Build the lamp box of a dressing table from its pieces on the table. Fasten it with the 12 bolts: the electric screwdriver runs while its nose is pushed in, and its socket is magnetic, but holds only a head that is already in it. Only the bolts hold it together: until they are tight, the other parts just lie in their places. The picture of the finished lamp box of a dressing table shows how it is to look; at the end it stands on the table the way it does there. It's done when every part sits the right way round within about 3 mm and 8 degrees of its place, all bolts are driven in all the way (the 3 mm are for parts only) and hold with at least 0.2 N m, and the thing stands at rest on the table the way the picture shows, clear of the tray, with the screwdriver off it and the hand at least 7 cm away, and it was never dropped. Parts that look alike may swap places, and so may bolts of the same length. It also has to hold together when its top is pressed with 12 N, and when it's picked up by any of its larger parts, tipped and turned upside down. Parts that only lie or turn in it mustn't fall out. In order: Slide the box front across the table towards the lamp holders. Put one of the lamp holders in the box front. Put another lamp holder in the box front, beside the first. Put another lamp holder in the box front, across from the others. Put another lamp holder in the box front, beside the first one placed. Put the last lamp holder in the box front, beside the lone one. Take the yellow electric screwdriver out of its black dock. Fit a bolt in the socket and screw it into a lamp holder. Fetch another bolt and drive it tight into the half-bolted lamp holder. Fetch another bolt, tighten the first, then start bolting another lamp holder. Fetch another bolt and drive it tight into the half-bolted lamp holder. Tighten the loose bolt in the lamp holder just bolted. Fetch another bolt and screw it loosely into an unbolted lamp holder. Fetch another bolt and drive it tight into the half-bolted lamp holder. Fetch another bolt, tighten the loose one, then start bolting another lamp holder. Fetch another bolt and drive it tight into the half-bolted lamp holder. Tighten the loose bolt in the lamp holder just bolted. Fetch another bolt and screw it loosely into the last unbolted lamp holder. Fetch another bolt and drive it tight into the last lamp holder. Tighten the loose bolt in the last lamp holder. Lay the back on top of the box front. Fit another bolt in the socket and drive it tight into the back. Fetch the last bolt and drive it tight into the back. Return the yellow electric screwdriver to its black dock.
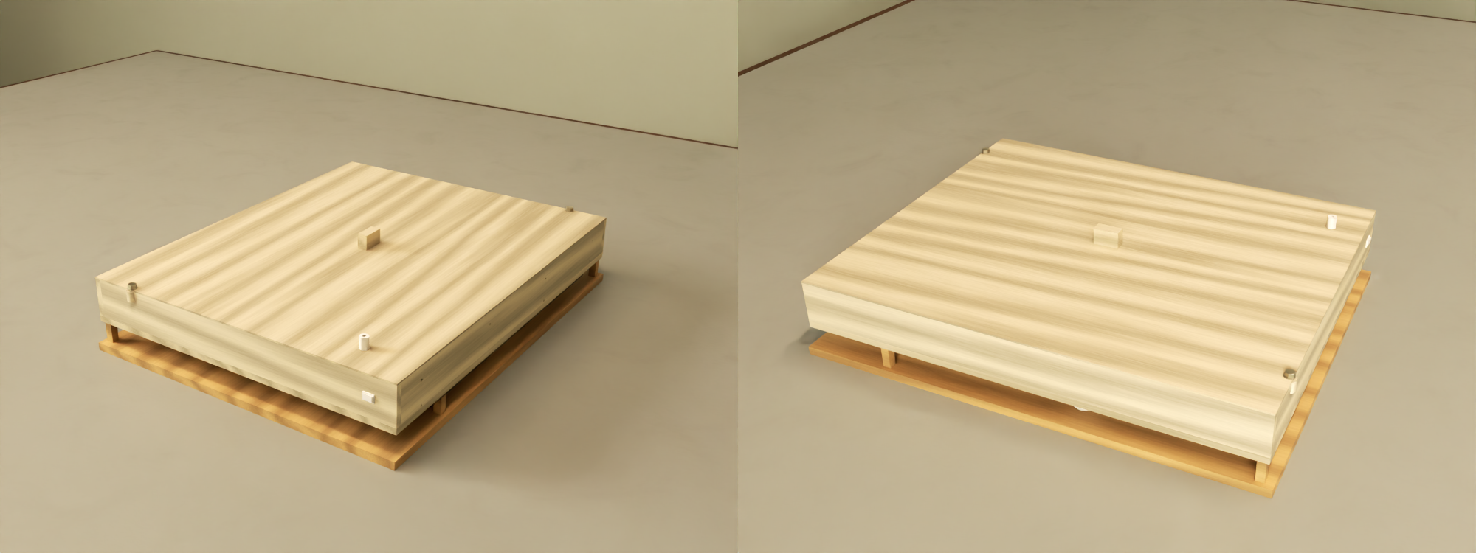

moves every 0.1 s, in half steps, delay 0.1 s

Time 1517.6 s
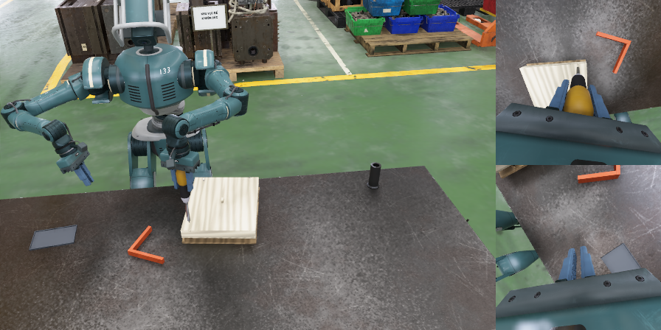C533 R353713569526596493479499402010e280670620 L446696530500600500406500535036e487653594

R458482512511498535500
R479490510506498519500
hold
hold
hold
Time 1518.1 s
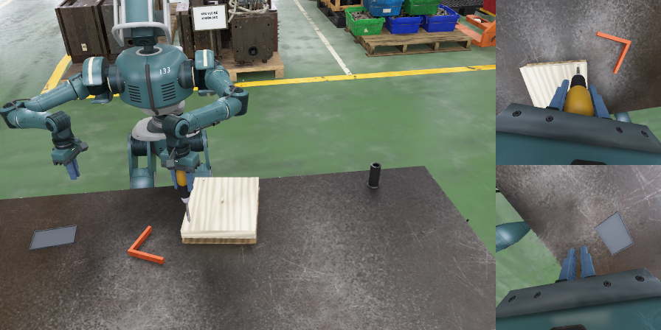C533 R343709571498600500479500402010e283668615 L446697530500600500406500535036e487653594

hold
hold
hold
hold
hold
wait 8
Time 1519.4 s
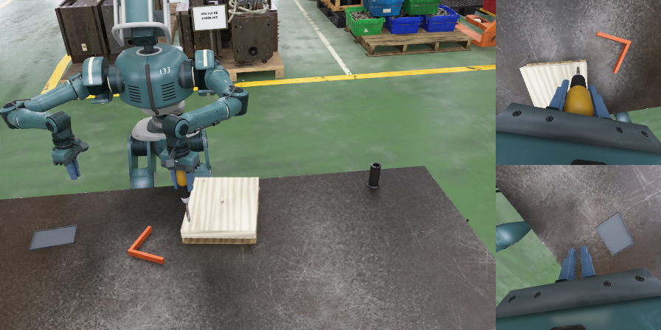C533 R343709571498600500479500402010e283668615 L446697530500600500406500535036e487653594

hold
hold
hold
hold
hold
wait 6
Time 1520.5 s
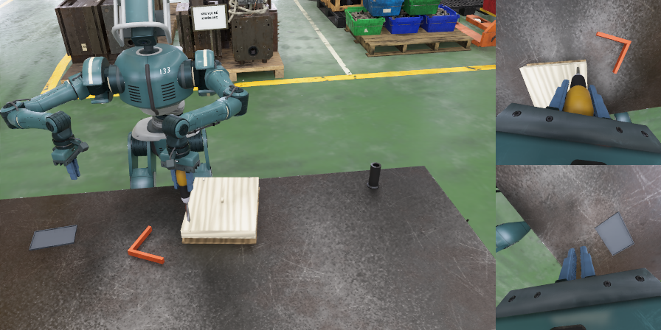C533 R343709571498600500479500402010e283668615 L446697530500600500406500535036e487653594

hold
hold
hold
hold
hold
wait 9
